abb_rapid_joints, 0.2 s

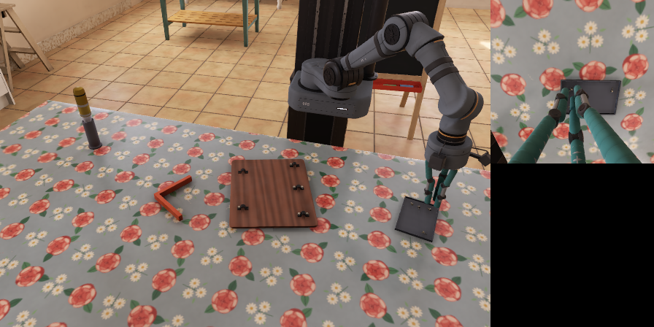R joints -36 -8 40 86 -12 59 83, 499 404 46, 2 7 -100, 84 54 6, 15. Torso joints 634. Base. Camera 1396 147 766, -76 -25 -60, -31 95 -1
MoveAbsJ [-35.7,-7.6,40.3,85.5,-12.5,58.9,83.4], vmax, fine, tool0;
g_MoveTo 14.6;
Set_torso [634.3];
Set_base [0.0,0.0,0.0];

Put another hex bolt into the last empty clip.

MoveAbsJ [-35.7,-7.5,41.5,85.2,-12.1,57.9,83.6], vmax, fine, tool0;
Set_base [0.0,-0.1,0.0];
